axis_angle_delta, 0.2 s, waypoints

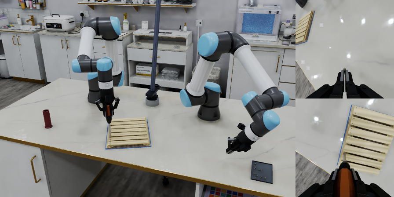R 549 -63 185, 2 2 -100, -62 78 0, 31. L 549 600 84, -20 -55 -81, -39 80 -45, 2. Camera 1807 642 905, -85 -32 -41, -34 94 -2

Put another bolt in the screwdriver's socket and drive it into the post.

right position: 0.0 0.0 -0.5; rotation: -0.48 0.87 -0.13 0.3; gripper: 2.1
left position: -1.0 -5.2 0.1; rotation: -0.67 0.64 0.38 13.1; gripper: 0.0
